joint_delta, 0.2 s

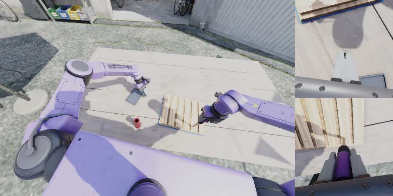R joints 143 63 25 136 73 76 33, 356 -253 929, 0 0 -100, 7 -100 0, 30. L joints 90 28 53 70 -17 -69 94, 519 113 809, -28 -46 -84, -86 51 1, 2. Torso joints 765. Base. Camera 115 16 1465, 49 11 -86, 22 -97 0

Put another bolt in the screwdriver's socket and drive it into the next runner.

R489496497500493488511491 L374515614423683407431498 T503 B500500500
